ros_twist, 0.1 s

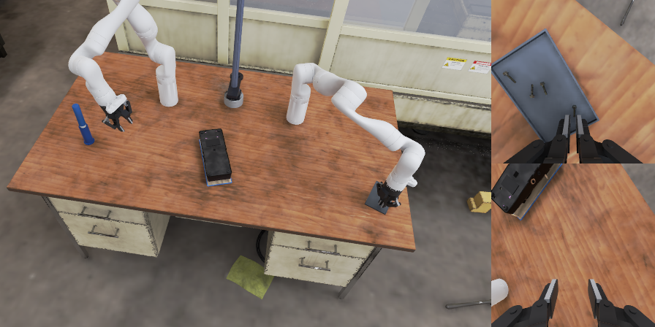R 453 -391 979, -9 25 -96, 86 -47 -21, 41. L 532 729 801, -1 0 -100, 81 58 0, 7. Camera 1488 198 2151, -62 -4 -79, -14 99 5

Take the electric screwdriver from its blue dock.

right_twist: {linear: {x: -0.040, y: -0.204, z: 0.056}, angular: {x: -0.34, y: 0.02, z: -0.47}}
right_gripper: {position: 0.044}
left_twist: {linear: {x: 0.000, y: 0.000, z: 0.000}, angular: {x: 0.00, y: 0.00, z: 0.00}}
left_gripper: {position: 0.009}
